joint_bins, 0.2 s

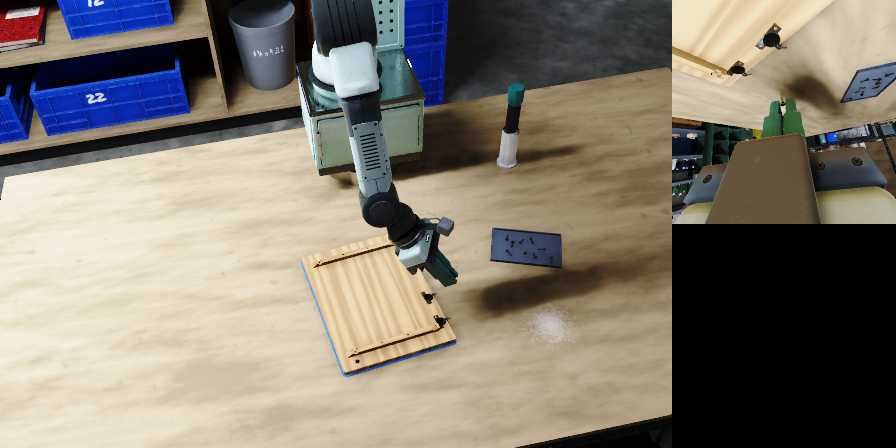R joints 9 53 8 113 89 28 24, 484 70 87, 25 54 -80, -90 43 1, 6. Camera 1352 -247 1173, -70 9 -71, 18 98 -6

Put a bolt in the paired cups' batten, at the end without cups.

153 142 126 113 113 163 120 0
